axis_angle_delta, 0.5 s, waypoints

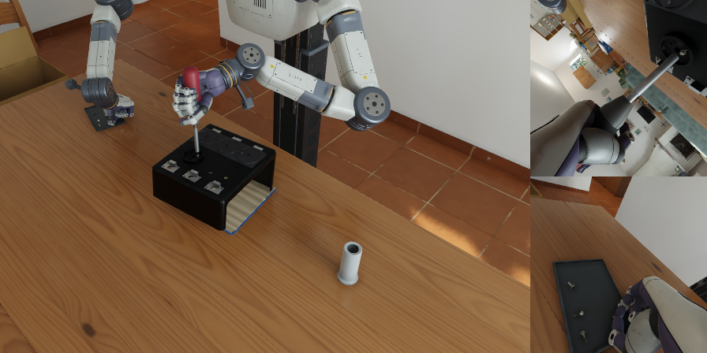R 498 -271 758, 7 -16 -99, -90 -44 1, 0, tips 18 39 106, 20 52 108, 7 44 66, -10 41 59, -21 41 53. L 587 225 1048, 87 50 -5, -48 85 20, 0, tips 37 -59 105, 19 -34 73, 5 -34 73, -9 -28 70, -21 -27 70. Base. Camera 1078 919 1611, -55 -50 -66, -67 74 0

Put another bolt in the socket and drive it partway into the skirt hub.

right position: -0.1 0.0 1.7; rotation: 0.91 0.41 -0.08 0.1; thumb: 0.0 0.5 -0.2; index: 0.1 -0.5 -0.3; middle: 0.0 0.1 -0.4; ring: 0.0 0.2 -0.3; little: 0.0 0.1 -0.2
left position: 0.0 0.0 0.0; rotation: -0.44 0.90 0.03 0.4; thumb: -0.3 -1.2 -0.6; index: 0.2 -1.0 -1.6; middle: 0.1 -0.8 -2.3; ring: -0.1 -1.3 -2.3; little: -0.3 -1.3 -2.5
base: 0.0 0.0 0.0
